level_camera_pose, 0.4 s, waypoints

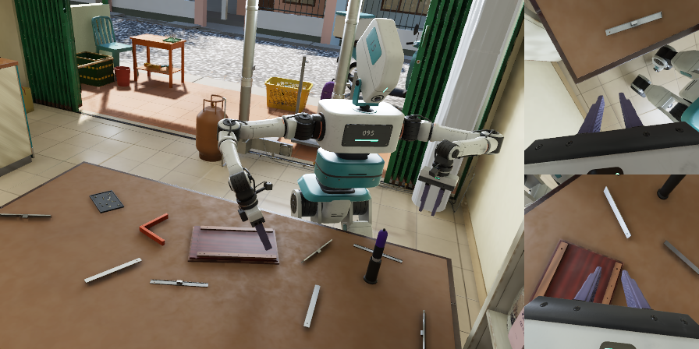R 91 872 1160, 41 91 1, 25 -10 -96, 48. L 720 794 1336, 0 100 1, -83 0 56, 36. Base. Camera 1703, 4 46 89, 100 -9 0
R523718540541591501525490404048 L680699584500600501417500556036 B500500500

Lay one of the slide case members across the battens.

R553719548519598501555490417058
